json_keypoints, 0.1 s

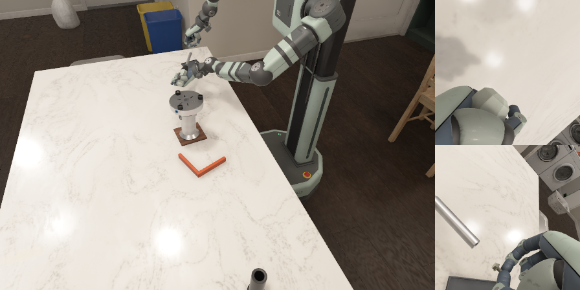R 462 -244 926, -10 -1 -100, 92 -39 -8, 0, tips 16 36 89, 17 47 91, 6 38 53, -8 36 47. L 618 -75 876, 95 -23 19, -15 18 97, 0, tips 31 -51 88, 17 -31 66, 5 -27 63, -7 -23 59. Base. Camera 745 1123 1613, -20 -68 -70, -96 29 -1
{"right": {"points": [473.6, -242.6, 1045.5, 453.0, -240.4, 926.9, 471.3, -248.3, 925.3], "thumb": [15.7, 36.0, 89.4], "index": [17.1, 47.0, 90.8], "middle": [5.7, 38.1, 52.9], "ring": [-8.4, 36.3, 46.6]}, "left": {"points": [503.7, -47.4, 853.1, 616.6, -73.5, 885.9, 619.7, -77.0, 866.5], "thumb": [31.3, -51.0, 87.6], "index": [16.6, -30.7, 65.8], "middle": [4.7, -26.8, 62.5], "ring": [-7.3, -23.4, 59.3]}, "base": [0.0, 0.0, 0.000]}

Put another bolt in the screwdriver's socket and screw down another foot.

{"right": {"points": [481.3, -229.5, 1038.9, 461.4, -226.2, 920.1, 479.7, -235.4, 918.6], "thumb": [18.3, 46.0, 83.2], "index": [17.6, 37.9, 85.3], "middle": [5.7, 37.7, 52.9], "ring": [-8.4, 35.7, 47.0]}, "left": {"points": [505.3, -50.1, 848.3, 616.3, -71.5, 889.7, 620.7, -75.8, 870.7], "thumb": [29.0, -61.7, 81.5], "index": [16.8, -36.4, 42.5], "middle": [4.9, -37.8, 43.6], "ring": [-7.8, -34.2, 41.1]}}
